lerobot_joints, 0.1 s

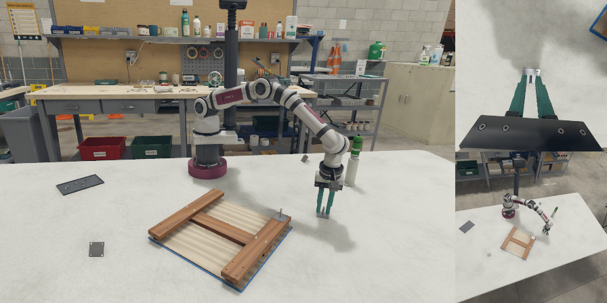R joints -40 64 60 -11 70 -139, 375 356 781, -13 6 -99, -42 -91 0, 18. Camera 1093 -66 1278, -92 13 -36, 13 99 2
{"j1.pos": -40.2, "j2.pos": 64.2, "j3.pos": 59.8, "j4.pos": -11.4, "j5.pos": 70.5, "j6.pos": -138.9, "grip.pos": 22}

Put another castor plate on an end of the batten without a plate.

{"j1.pos": -40.2, "j2.pos": 64.2, "j3.pos": 59.8, "j4.pos": -11.4, "j5.pos": 70.4, "j6.pos": -138.9, "grip.pos": 0}
